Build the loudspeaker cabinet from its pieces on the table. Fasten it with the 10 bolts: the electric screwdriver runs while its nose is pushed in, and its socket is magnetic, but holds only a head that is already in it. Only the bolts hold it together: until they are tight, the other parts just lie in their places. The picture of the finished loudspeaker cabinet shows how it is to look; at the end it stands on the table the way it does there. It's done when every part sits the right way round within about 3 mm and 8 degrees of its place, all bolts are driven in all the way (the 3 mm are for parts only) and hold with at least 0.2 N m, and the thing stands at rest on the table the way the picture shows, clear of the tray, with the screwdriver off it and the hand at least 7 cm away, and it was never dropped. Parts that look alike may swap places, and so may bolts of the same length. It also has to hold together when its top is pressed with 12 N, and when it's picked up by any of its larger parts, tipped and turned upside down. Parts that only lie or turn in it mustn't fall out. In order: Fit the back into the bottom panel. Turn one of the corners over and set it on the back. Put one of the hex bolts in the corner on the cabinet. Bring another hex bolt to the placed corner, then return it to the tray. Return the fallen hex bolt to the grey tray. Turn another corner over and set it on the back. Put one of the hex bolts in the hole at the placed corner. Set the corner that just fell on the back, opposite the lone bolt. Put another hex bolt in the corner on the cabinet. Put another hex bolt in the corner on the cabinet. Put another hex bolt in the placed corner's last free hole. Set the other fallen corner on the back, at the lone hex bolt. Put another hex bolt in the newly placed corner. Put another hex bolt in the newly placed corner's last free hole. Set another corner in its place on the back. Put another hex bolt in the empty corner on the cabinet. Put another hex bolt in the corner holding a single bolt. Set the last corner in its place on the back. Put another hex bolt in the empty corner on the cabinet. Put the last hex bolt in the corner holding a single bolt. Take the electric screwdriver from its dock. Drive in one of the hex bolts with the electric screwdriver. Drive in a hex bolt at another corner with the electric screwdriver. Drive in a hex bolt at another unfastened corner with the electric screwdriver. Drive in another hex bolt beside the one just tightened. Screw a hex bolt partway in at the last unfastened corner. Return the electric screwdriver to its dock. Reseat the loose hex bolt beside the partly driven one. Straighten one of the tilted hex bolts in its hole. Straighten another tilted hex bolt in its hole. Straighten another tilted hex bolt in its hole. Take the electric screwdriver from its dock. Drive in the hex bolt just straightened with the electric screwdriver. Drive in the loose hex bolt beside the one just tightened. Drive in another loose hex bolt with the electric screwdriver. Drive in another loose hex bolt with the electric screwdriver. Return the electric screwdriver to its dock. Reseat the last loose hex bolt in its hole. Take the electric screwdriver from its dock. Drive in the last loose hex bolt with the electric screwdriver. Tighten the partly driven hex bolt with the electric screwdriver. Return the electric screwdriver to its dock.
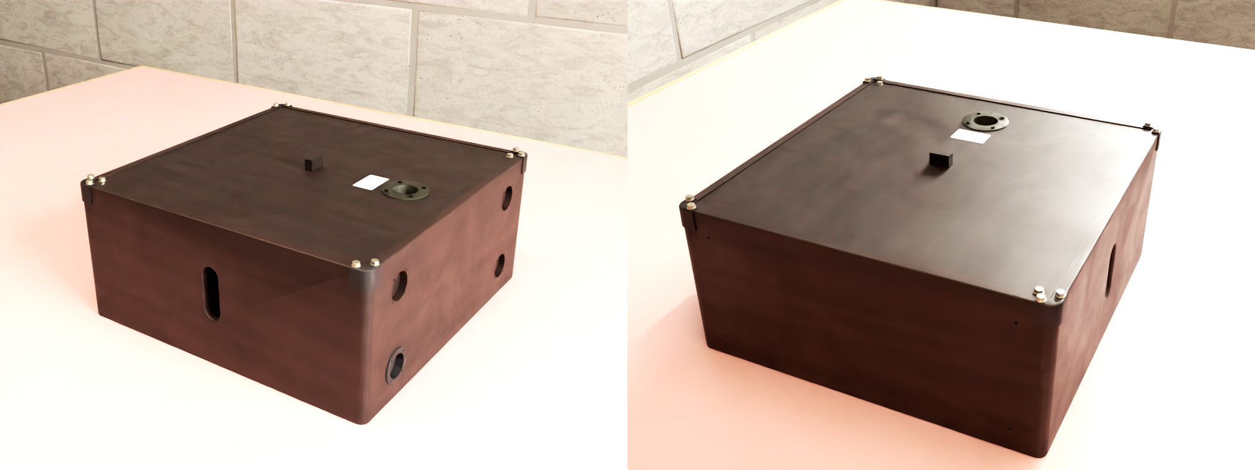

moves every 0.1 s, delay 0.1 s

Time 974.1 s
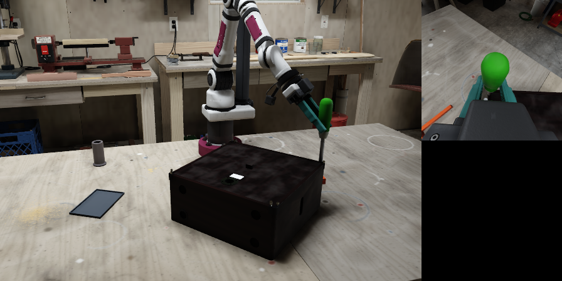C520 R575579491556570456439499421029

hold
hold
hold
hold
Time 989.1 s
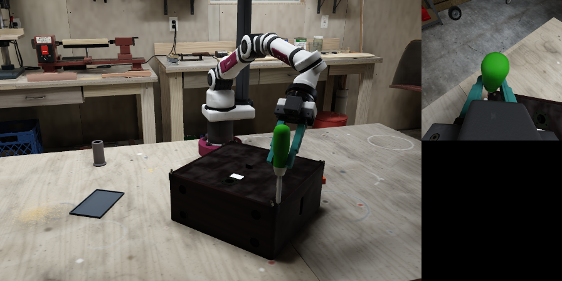C520 R532578429466571439413500549029

hold
hold
R498505499
hold
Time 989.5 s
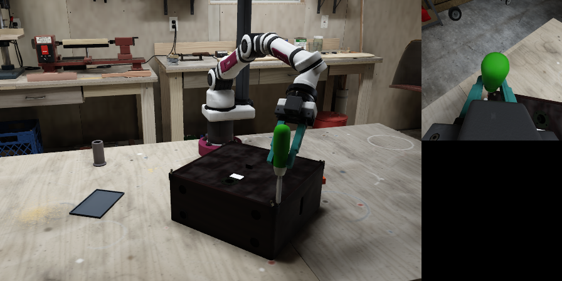C520 R532578429465571438413500549029

hold
R499506499
hold
hold
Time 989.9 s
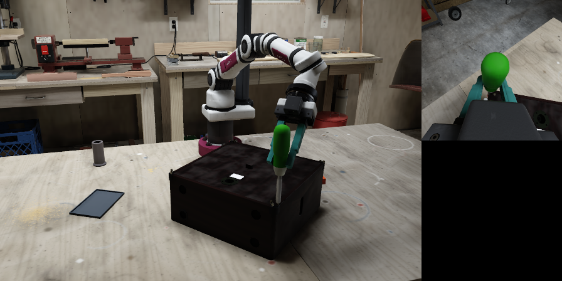C520 R532578429465571439413500549029

hold
hold
hold
hold
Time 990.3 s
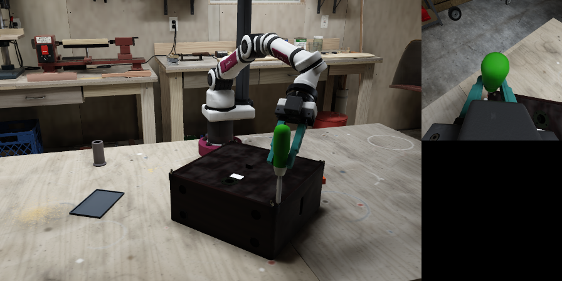C520 R533578429465571439413500549029

hold
hold
hold
hold
